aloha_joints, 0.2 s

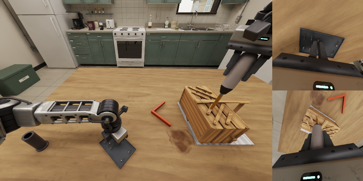R joints 130 60 -103 105 -72 106 -90, 401 -301 337, 9 -9 -99, 71 71 0, 36. L joints 68 35 -91 119 -112 86 44, 333 94 26, 0 0 -100, -64 -77 0, 7. Torso joints 361. Base. Camera 126 2 486, 78 2 -62, 2 -100 0
[1.187, 0.620, -1.589, 2.075, -1.962, 1.509, 0.770, 0.07, 2.264, 1.048, -1.792, 1.838, -1.265, 1.848, -1.576, 0.32, 0.361, 0.000, 0.000, 0.000]

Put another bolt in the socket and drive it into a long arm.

[1.181, 0.613, -1.594, 2.062, -1.970, 1.502, 0.766, 0.08, 2.259, 1.055, -1.792, 1.851, -1.270, 1.842, -1.571, 0.23, 0.361, 0.000, 0.000, 0.000]
